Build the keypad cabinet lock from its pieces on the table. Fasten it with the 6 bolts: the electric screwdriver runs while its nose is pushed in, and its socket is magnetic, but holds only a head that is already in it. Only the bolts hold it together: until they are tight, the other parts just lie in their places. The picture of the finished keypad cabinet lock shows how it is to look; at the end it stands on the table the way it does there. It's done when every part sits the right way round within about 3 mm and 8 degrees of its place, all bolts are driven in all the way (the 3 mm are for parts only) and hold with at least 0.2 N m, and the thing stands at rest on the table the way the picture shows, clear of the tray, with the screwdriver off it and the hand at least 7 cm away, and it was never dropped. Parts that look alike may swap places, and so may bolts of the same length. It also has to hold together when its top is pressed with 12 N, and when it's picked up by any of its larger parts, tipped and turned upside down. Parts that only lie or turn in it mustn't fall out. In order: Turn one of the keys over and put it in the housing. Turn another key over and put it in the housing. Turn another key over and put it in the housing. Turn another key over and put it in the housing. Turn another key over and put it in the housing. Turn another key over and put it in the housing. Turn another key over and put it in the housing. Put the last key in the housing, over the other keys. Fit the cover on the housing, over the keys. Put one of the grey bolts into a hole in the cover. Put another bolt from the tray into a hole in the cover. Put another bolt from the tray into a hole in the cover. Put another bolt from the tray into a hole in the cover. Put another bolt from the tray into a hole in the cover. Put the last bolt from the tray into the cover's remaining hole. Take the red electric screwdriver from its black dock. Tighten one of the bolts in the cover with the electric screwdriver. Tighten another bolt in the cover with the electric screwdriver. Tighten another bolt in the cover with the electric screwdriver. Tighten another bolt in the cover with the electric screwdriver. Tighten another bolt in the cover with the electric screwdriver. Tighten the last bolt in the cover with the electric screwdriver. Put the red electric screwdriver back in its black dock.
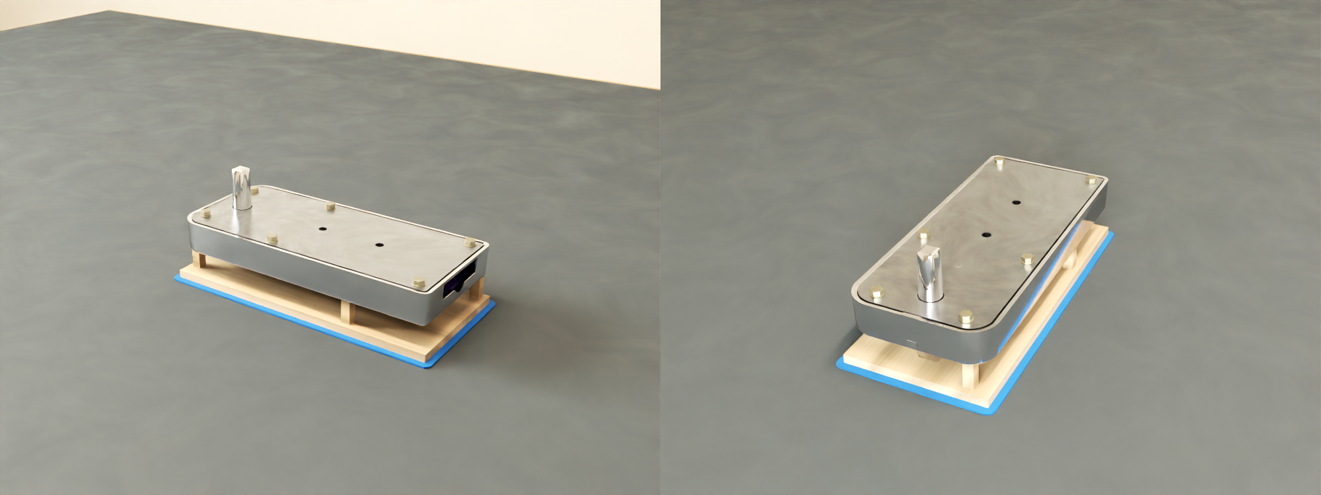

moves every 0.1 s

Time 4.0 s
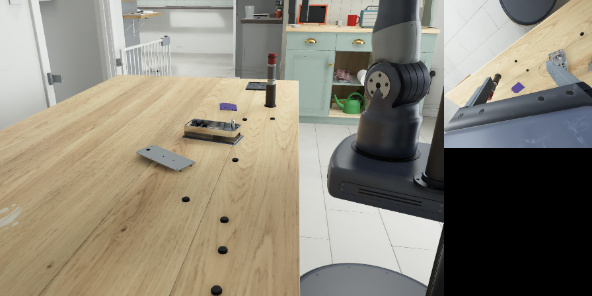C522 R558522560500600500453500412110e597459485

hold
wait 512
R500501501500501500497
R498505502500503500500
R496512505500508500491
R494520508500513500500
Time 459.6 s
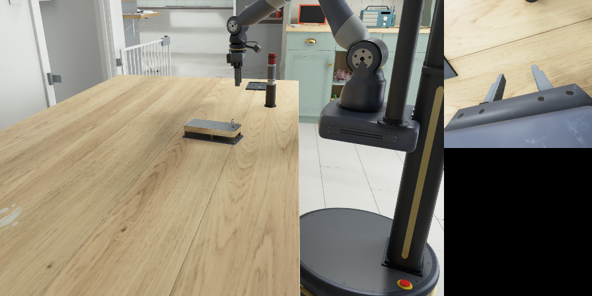C522 R516590646502600499490499400056e571481608

R520502547500474501500
R520502548501474500489
R520502548501473500500
R519502547500474501492
R519502546500474501500
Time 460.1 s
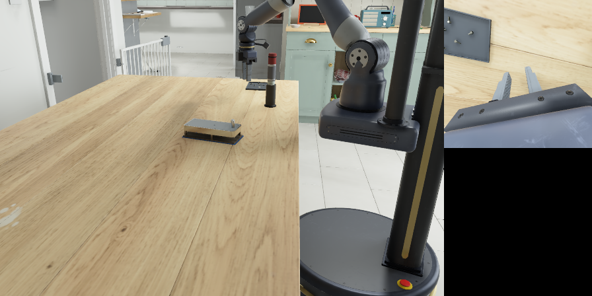C522 R527591672501600499538498408029e575486621

R520502546501474501497
R520502547501473501500
R519504545501474500500
R517508542501475500500
R515511537501477500500
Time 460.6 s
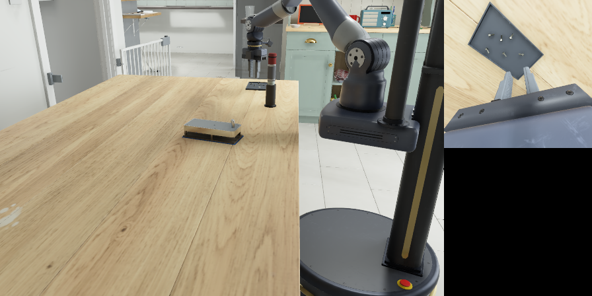C522 R536594697501600500577499436026e578496635

R512513528501482500500
R508512518501488501500
R504509509500494501500
R501506504500497500500
hold
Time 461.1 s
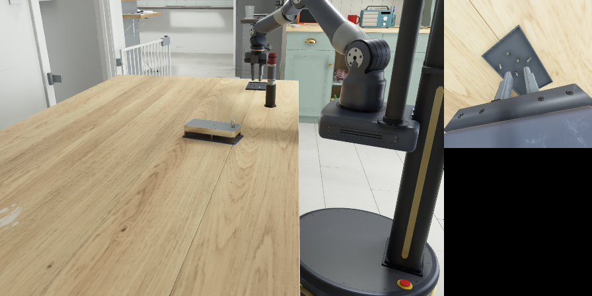C522 R540600706500600500588499453026e579504641

R501500499501500500500
R501498499
hold
hold
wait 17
R500500500500500500486
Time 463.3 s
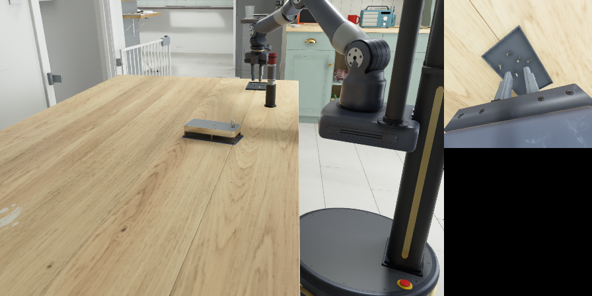C522 R540600706500600500588500453025e579503641

R499503500500502500500
R499506500500503500500
R499507500
R499506500
R499506500
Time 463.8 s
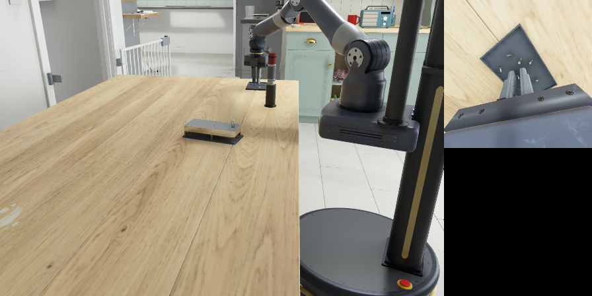C522 R539603706501600500587500451012e578506642

R499505500
R500503500
R500502500
R500501500
hold
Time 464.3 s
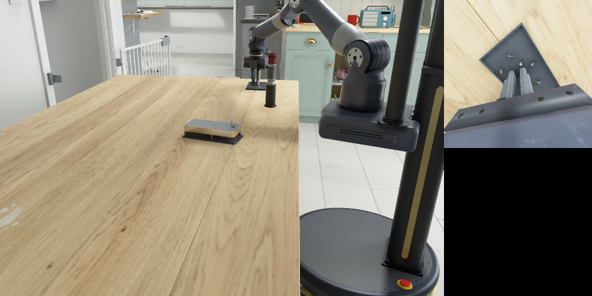C522 R539605707501600500587500451012e578507642

R500500499
hold
hold
R500500500
hold
hold
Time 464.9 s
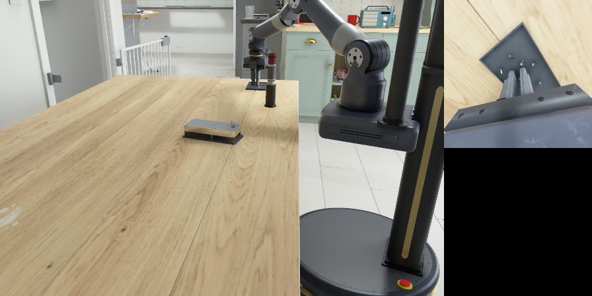C522 R538605707500600500587500451012e577508643

hold
hold
hold
hold
hold
hold
hold
R501500499
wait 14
R501500499500500500496
hold
R501500499500500500497
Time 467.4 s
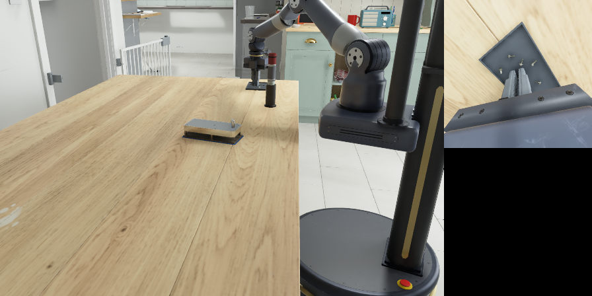C522 R539605707500600500587500451007e578508643

hold
hold
R500500500
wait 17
R500498499
R500495498
R499488493501499499500
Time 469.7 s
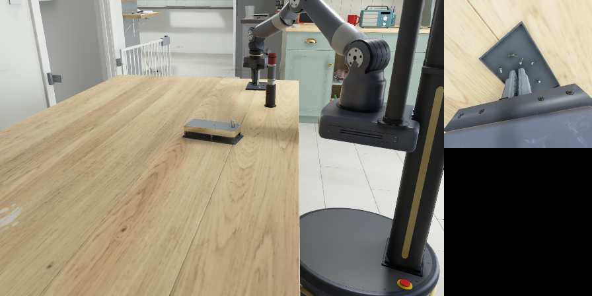C522 R538604706501600500587499451006e578507642

R497482487501498497500
R495479478501496495500
R493479470502495493500
R490481462503493491500
R489486457503493491500
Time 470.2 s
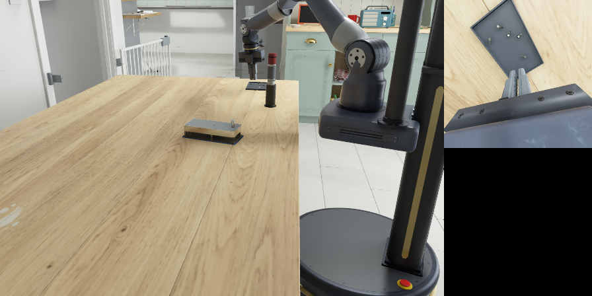C522 R534594691512599505591491459006e574497632

R488491454504493491500
R488494453505492491500
R488497453505492492500
R488497453505492493500
R487496452506492493500
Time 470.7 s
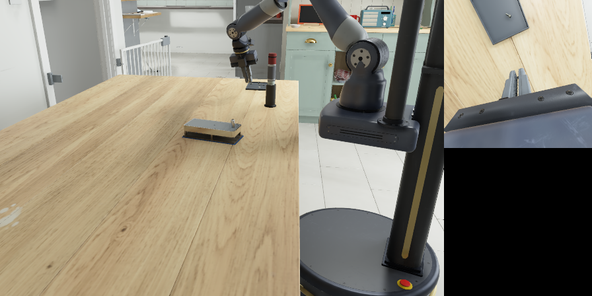C522 R528592666525595517594480471006e568487615

R487495451508492493500
R487497452508492494500
R487498453508491495500
R487497452508491496500
R488497452509491497500
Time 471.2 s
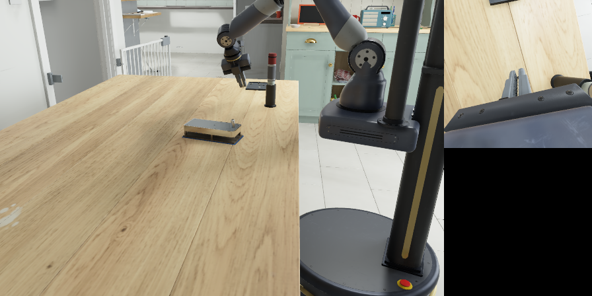C522 R520590639530588537595475483006e562483597

R488498452509491497500
R487497451509490498500
R488497452510490499500
R488497452510490500500
R488497452509490501500
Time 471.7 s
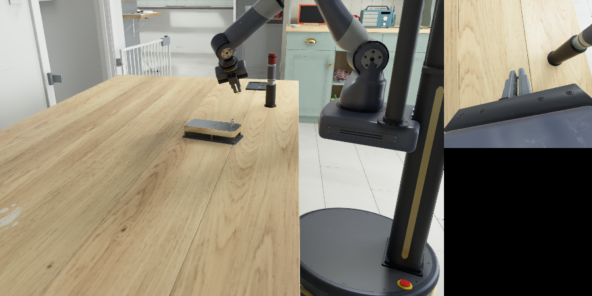C522 R513589613523578558597475496006e559482578

R487497451510490501500
R488498451510489502500
R488498451510489503500
R489497451509489504500
R489497451509488504500
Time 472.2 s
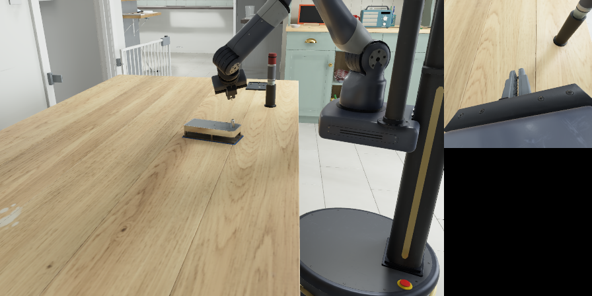C522 R506588585505566575597479512006e557485559

R489497452508488505500
R488498452508488506500
R488497452508487507500
R488497452507487507500
R488497452506486508500
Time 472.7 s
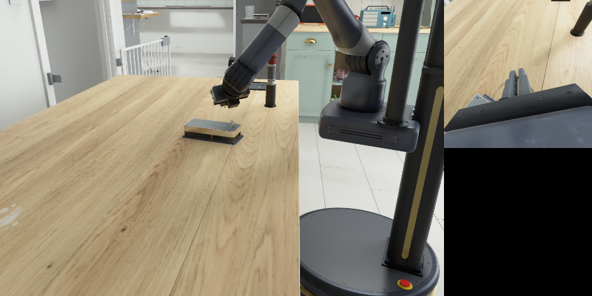C522 R500587559479554581594487533006e559490540

R489498452506486508500
R489497452506486509500
R489498453505486509500
R490500457504486508500
R492503464503488507500
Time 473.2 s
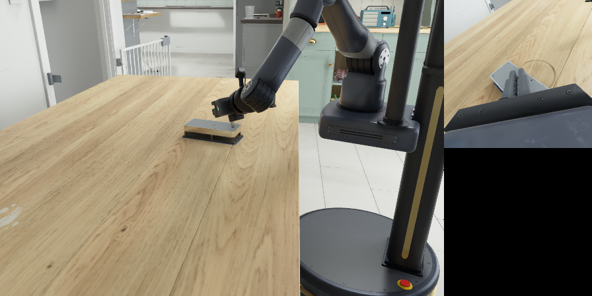C522 R494586534451541577583497555006e563496525

R494506474502492506500
R496508483501495504500
R498508492500497502500
R500507498
R501504501
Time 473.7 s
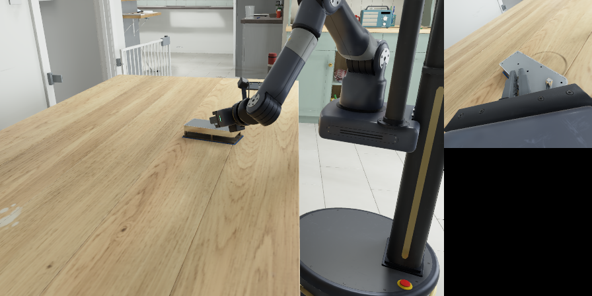C522 R492590527444537574580500561006e564502520

R501502501
hold
hold
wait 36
R500501500
R501503501
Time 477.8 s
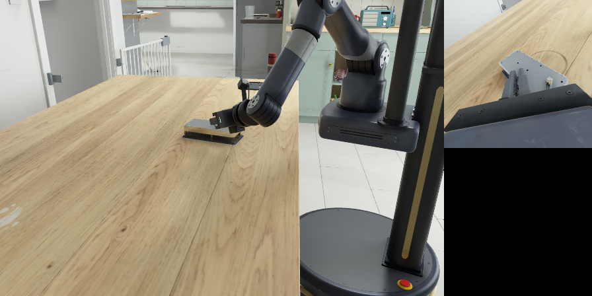C522 R492591527444537574580500561006e563502520

R501504501
R501504501
R501504500
R501504501
R500504501
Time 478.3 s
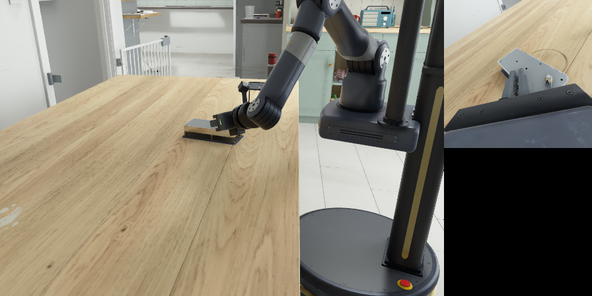C522 R492593527443536574580501561006e563504519

hold
R500504500
R500503500
R501503500
R501502500
R502502500
R502502501
R501502501
hold
R500502501
hold
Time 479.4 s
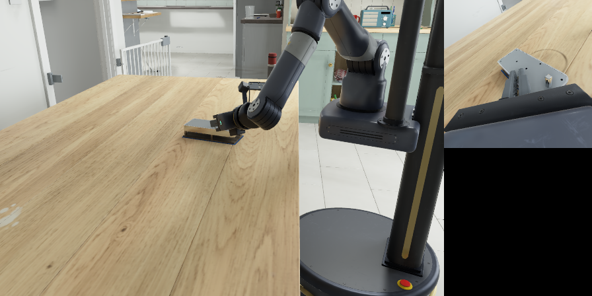C522 R493593527443536574580501561006e563504519

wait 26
R501501501
hold
R502502502
R501502502
R500502502
R499502502
R499502501
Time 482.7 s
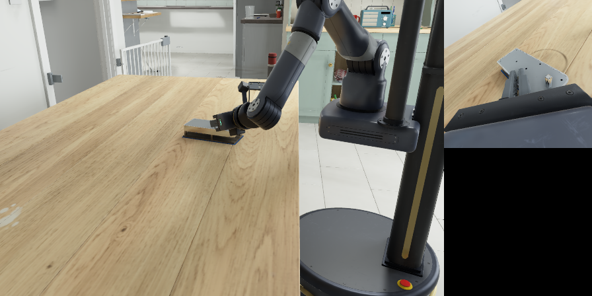C522 R492593527443537574580500561006e563503519

R499501500
R500499499
R501500499
R502501500
hold
R501501501
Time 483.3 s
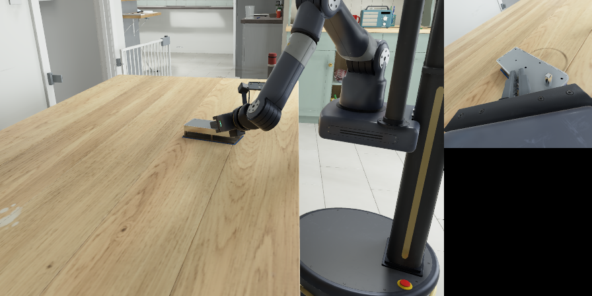C522 R493594527444537574580500561006e563504519

R500502501
hold
R501503501
hold
hold
